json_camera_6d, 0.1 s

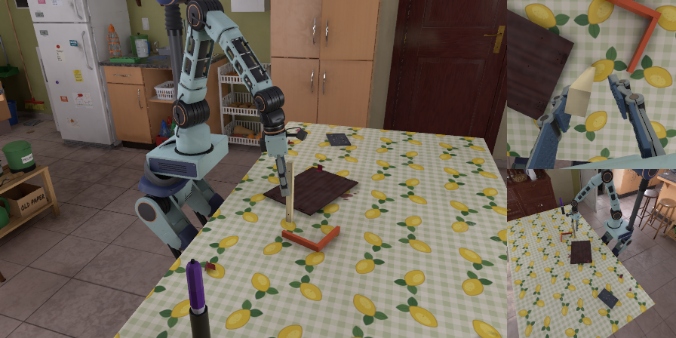R 99 50 1246, 19 89 42, -5 44 -90, 54. Base. Camera 726, -3 -90 -43
{"arm": {"position": [0.099, 0.050, 1.246], "rotation": [0.980, -0.153, -0.125, -0.046, 0.439, -0.897], "gripper": 0.054}, "base": [0.000, 0.000, 0.000]}

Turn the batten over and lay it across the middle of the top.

{"arm": {"position": [0.098, 0.055, 1.243], "rotation": [0.926, -0.370, 0.072, 0.236, 0.421, -0.876], "gripper": 0.054}, "base": [0.000, 0.000, 0.000]}
